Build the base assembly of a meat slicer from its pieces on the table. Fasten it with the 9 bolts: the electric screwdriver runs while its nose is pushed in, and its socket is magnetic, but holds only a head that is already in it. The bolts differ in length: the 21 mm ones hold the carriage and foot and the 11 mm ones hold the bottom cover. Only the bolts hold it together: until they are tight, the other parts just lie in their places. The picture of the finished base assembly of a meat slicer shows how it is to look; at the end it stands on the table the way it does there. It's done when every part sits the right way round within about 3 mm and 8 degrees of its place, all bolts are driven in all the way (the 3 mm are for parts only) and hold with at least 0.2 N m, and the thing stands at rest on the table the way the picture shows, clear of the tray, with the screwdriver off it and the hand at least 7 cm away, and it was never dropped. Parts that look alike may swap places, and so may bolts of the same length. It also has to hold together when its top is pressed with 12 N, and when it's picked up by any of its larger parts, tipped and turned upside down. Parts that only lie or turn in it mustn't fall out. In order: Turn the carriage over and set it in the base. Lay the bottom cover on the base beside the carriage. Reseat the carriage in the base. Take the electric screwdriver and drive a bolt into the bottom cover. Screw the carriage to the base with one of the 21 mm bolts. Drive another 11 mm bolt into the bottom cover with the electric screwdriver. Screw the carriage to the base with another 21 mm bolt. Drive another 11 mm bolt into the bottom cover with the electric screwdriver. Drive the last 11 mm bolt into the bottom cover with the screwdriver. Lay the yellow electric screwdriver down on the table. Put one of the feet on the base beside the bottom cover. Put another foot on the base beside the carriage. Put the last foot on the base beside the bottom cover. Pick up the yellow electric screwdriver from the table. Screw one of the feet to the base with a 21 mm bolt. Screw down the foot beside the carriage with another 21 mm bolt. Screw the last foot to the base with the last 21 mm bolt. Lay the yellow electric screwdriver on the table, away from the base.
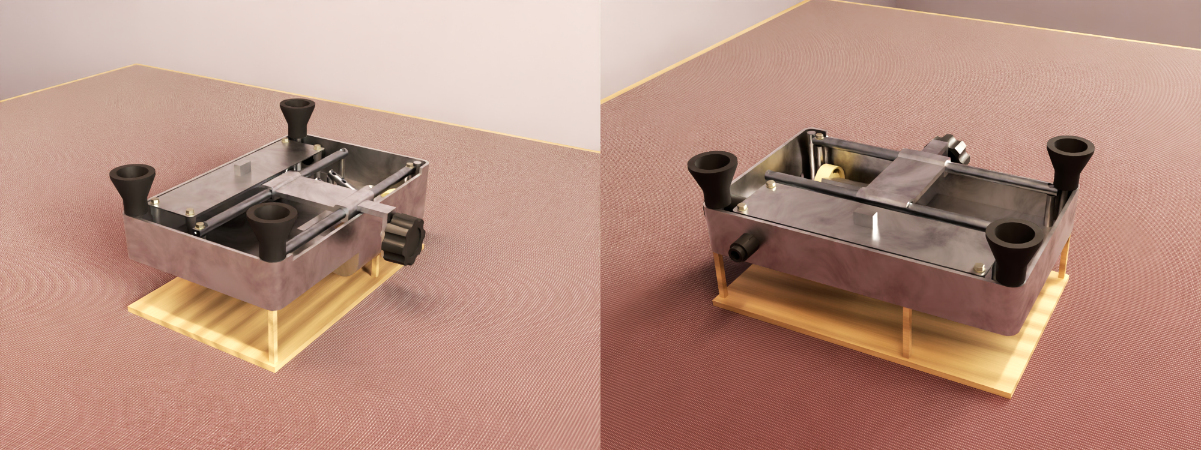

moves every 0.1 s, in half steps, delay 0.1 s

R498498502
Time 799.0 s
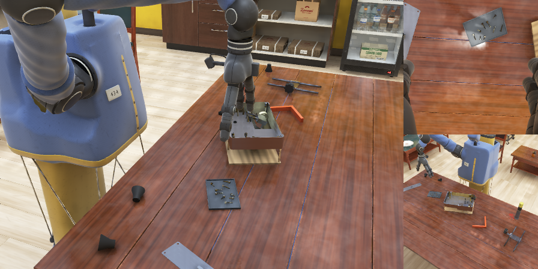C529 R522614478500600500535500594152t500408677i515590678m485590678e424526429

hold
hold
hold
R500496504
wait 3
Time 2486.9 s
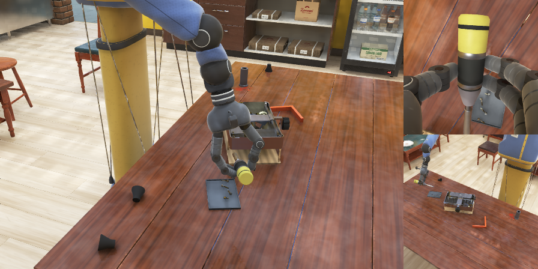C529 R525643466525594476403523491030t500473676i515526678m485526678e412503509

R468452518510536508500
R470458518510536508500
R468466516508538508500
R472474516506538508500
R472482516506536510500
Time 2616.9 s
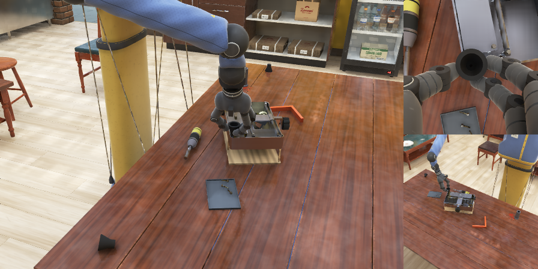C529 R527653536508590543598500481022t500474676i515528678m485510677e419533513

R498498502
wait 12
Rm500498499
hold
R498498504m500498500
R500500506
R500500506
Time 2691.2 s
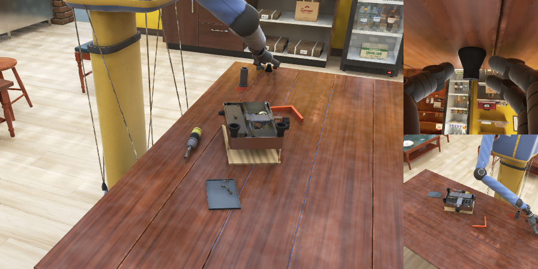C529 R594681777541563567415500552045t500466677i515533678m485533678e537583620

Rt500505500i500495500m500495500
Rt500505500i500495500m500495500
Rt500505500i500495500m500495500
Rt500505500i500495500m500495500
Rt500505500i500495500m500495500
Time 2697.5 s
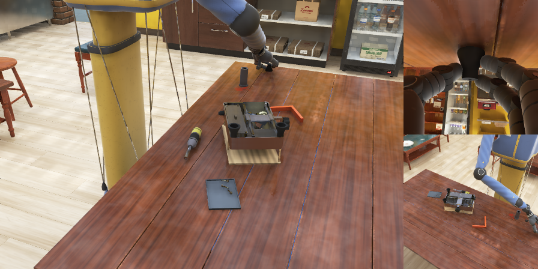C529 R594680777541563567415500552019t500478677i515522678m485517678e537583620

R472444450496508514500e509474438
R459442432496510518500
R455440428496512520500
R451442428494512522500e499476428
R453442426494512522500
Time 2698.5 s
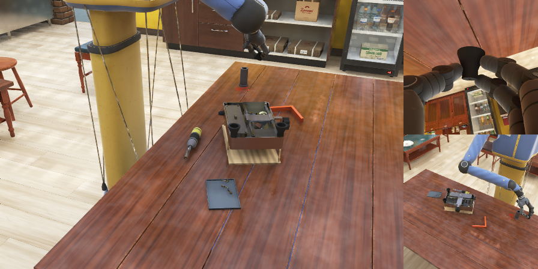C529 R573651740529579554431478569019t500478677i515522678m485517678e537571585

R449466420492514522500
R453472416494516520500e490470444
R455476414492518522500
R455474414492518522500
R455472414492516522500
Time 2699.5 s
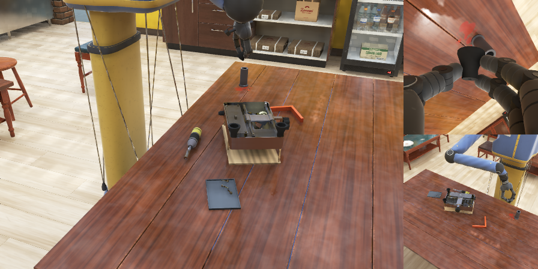C529 R547636693513591539467467588019t500478677i515522678m485517678e529554554

R455494408494520520500e453470430
R455496410494520518500
R457494410494520518500
R457492408494520518500
R455492408494520518500e433466429
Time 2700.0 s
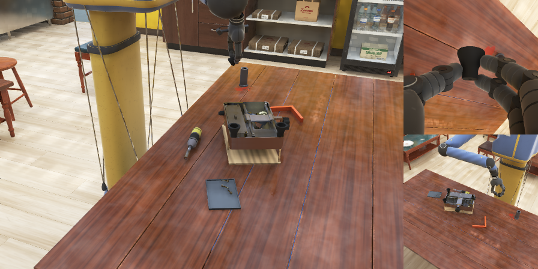C529 R536634667505594534489467594019t500478677i515522678m485517678e516547535

R455494408496522518500
R459498406496522518500
R461504406496522518500
R461506410496520516500
R461506412498522516500e409472441
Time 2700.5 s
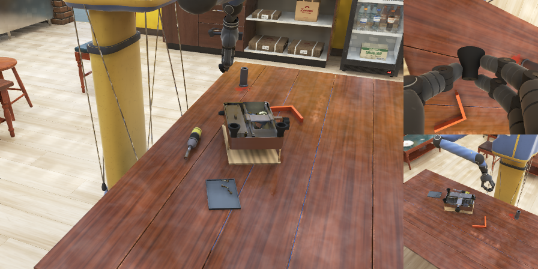C529 R525634642497595531513470594019t500478677i515522678m485517678e495540517

R463504410498522516500
R463502406498522514500
R463502406498522514500
R465506404498522516500
R469510406498522516500e406466465
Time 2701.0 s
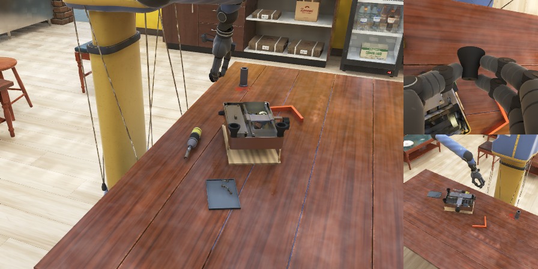C529 R515635616490594531536474589019t500478677i515522678m485517678e469533502

R471512406500522514500
R469514404500522514500
R465520404500522512500
R467524404502522512500
R469526406502524512500
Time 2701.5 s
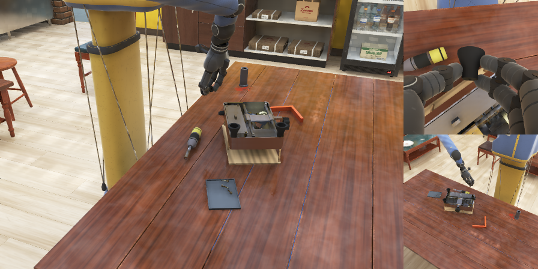C529 R506640590485593535557479579019t500478677i515522678m485517678e444526495

R473522408502524512500
R473520408502522512500e442478492
R475520408502522512500
R475524408502522512500
R473528406502522512500
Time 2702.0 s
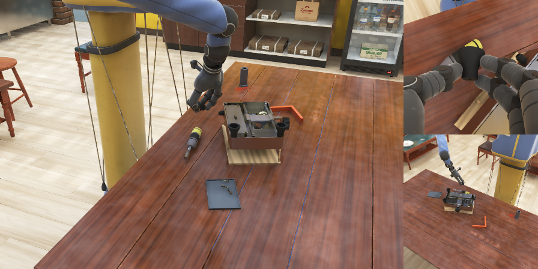C529 R499647564483589541575484564019t500478677i515522678m485517678e426521492

R473536408504522512500
R475544410504520512500
R479550412504520510500e500508502
R481554414506520510500
R481552414506520510500
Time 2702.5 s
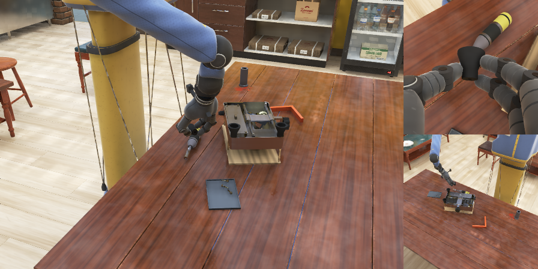C529 R493659539483585550588490547019t500478677i515522678m485517678e419521493

R479552414506520510500
R477548418504518510500
R477546424504518510500
R481540438504516508500e534526504
R484532450502514506500
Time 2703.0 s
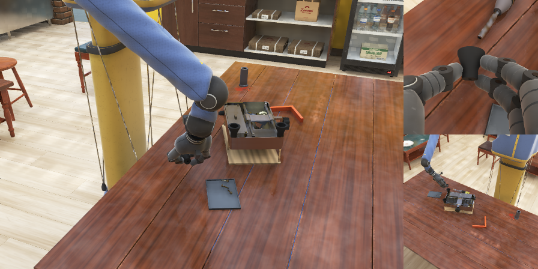C529 R488673517484579559595496530019t500478677i515522678m485517678e424527494

R490524462500510506500
R490520470500508504500
R494512482500506502500
hold
R500498502
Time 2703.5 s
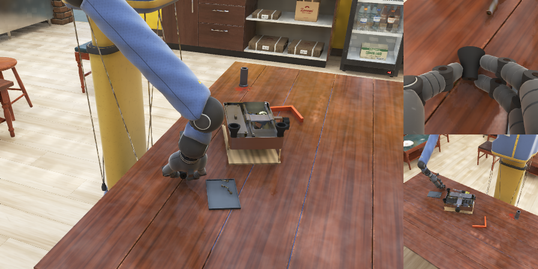C529 R486679508486578562597499522019t500478677i515522678m485517678e429531495

hold
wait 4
R498496502502500500500
hold
hold
hold
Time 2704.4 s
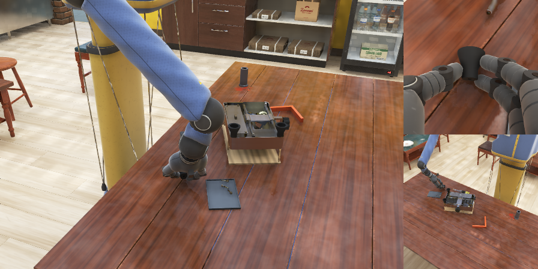C529 R486679508486577562597499522019t500478677i515522678m485517678e429532495

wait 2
R500498502
R500504502502500500500
R500510500506498502500
R500512500508498502500
R502510502
R498504502
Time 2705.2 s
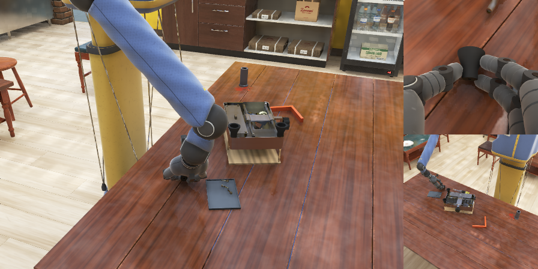C529 R486681507485575565597499523019t500478677i515522678m485517678e434535496

R496498502500500500500
hold
hold
hold
hold
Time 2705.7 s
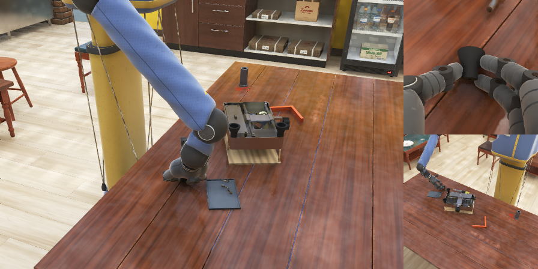C529 R486682507485574565597499523019t500478677i515522678m485517678e435536496

Rt500504499i500496499m500497499
Rt500501500i500499500m500499500
Rt500499500i500501500m500501500
Rt500498500i500503500m500503500
Rt500496500i500504500m500504500
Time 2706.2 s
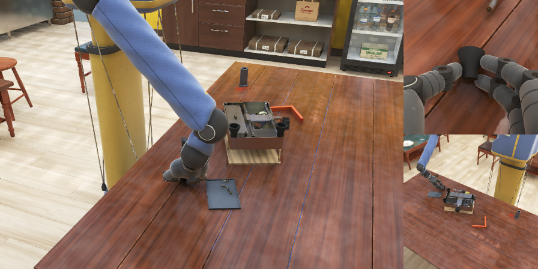C529 R486682507485574565597499523020t500477677i515522678m485517678e435536496

Rt500494500i500506500m500509500
Rt500490500i500510500m500514500
Ri500507500
Ri500505500m500508500
hold
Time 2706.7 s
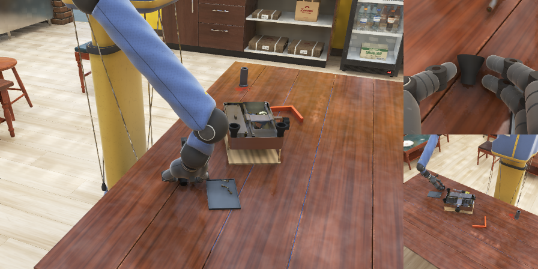C529 R486682507485574565597499523041t500467677i515532678m485530678e435536496

hold
hold
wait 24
R498496504496500500500t500498500i500502500m500503500
R496494506488500498500
R496492506480500496500t500496500i500504500m500504500
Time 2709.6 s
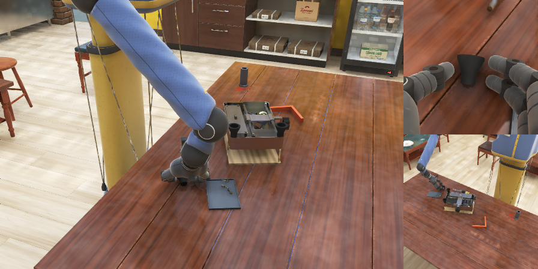C529 R486682507485576564597500523047t500464677i515534678m485534678e435536496

R496488508472500492500
R498488510468500490500
R496490512466502490500
R496492512464502490500
R496494512464500490500
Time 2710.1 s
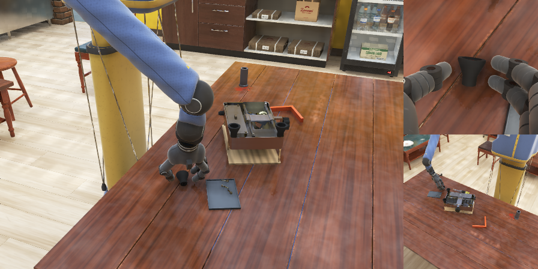C529 R485681509490591541597500523053t500461677i515537678m485537678e418527494

R498494514464500490500
R496494516464500490500
R494494514464500490500
R496494514464500490500
R496496512464500490500
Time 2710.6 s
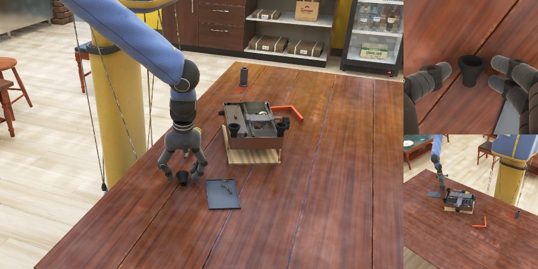C529 R485681511498600508597500524053t500461677i515538678m485537678e407521494

R496498512464500492500
R498498510464500492500e504506500
R500498508464500490500
R498500508462500490500
R494502510462500492500
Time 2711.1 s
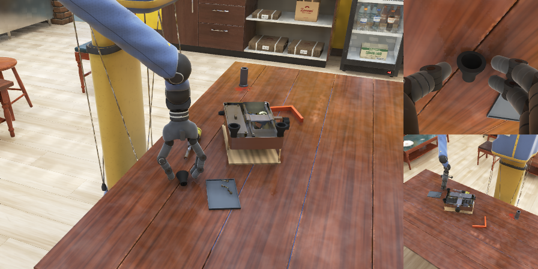C529 R485681512506597476597500523053t500461677i515538678m485537678e406521494

R498502510464500492500
R498502510464500490500
R498502508464500490500
R496504506464498492500
R498506508468498494500e534534506
